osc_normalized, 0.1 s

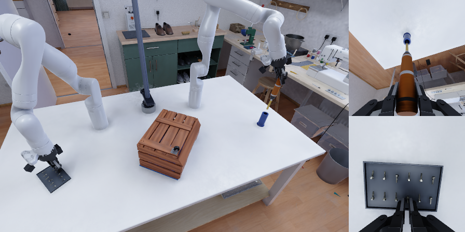R 339 -546 28, -1 0 -100, -83 -56 1, 7. L 399 655 338, 18 43 -88, -93 38 0, 31. Camera 1016 -216 807, -71 29 -64, 36 93 3

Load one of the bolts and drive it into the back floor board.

[0.000, 0.000, 0.000, 0.000, 0.000, 0.000, 0.80, 0.000, 0.000, 0.000, 0.000, 0.000, 0.000, 0.97]
